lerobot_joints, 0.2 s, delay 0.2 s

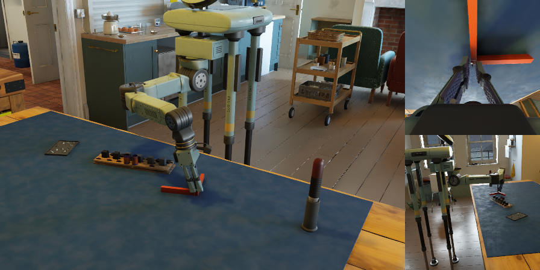R joints 13 88 -87 85 -82 82 -39, 708 341 40, -10 23 -97, -94 -35 1, 13. Torso joints 612. Base. Camera 1723 987 707, -79 -49 -37, -53 85 2
{"j1.pos": 13.0, "j2.pos": 88.0, "j3.pos": -86.7, "j4.pos": 84.6, "j5.pos": -82.5, "j6.pos": 82.0, "j7.pos": -39.4, "grip.pos": 11, "t1.pos": 611.5, "forward.pos": 0.0, "left.pos": 0.0, "turn_left.pos": 0.0}

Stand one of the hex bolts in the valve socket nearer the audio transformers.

{"j1.pos": 23.2, "j2.pos": 71.9, "j3.pos": -77.5, "j4.pos": 84.0, "j5.pos": -73.4, "j6.pos": 74.9, "j7.pos": -56.8, "grip.pos": 11, "t1.pos": 614.0, "forward.pos": 0.0, "left.pos": 0.0, "turn_left.pos": 0.0}
